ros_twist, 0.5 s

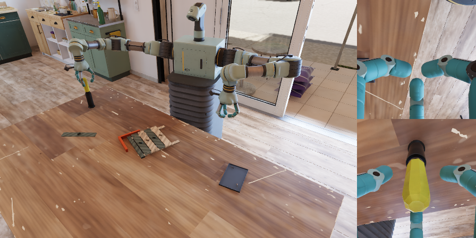R 366 -669 188, 1 0 -100, -86 -51 -1, 65, tips 0 -41 146, 35 20 146, -35 20 146. L 369 294 174, 0 0 -100, -88 -47 0, 15, tips 0 15 132, 13 -8 133, -14 -8 133. Base. Camera 1374 533 844, -74 -38 -56, -44 90 -3

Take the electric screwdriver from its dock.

right_twist: {linear: {x: 0.000, y: 0.001, z: -0.078}, angular: {x: 0.00, y: 0.00, z: 0.00}}
right_gripper: {position: 0.065}
right_thumb: {thumb_x: 0.000, thumb_y: 0.000, thumb_z: 0.000}
right_index: {index_x: 0.000, index_y: 0.000, index_z: 0.000}
right_middle: {middle_x: 0.000, middle_y: 0.000, middle_z: 0.000}
left_twist: {linear: {x: 0.000, y: 0.000, z: 0.000}, angular: {x: 0.00, y: 0.00, z: 0.00}}
left_gripper: {position: 0.015}
left_thumb: {thumb_x: 0.000, thumb_y: 0.000, thumb_z: 0.000}
left_index: {index_x: 0.000, index_y: 0.000, index_z: 0.000}
left_middle: {middle_x: 0.000, middle_y: 0.000, middle_z: 0.000}
cmd_vel: {linear: {x: 0.000, y: 0.000}, angular: {z: 0.000}}
